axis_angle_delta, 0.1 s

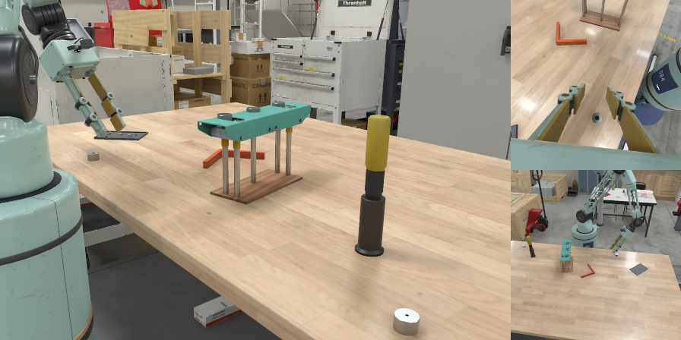R 498 122 102, -9 -59 -81, -99 15 0, 56. Base. Camera -567 -690 371, 90 33 -30, 35 -94 0

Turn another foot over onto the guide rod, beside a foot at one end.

position: -0.3 3.7 -2.4; rotation: -0.98 0.17 -0.08 7.5
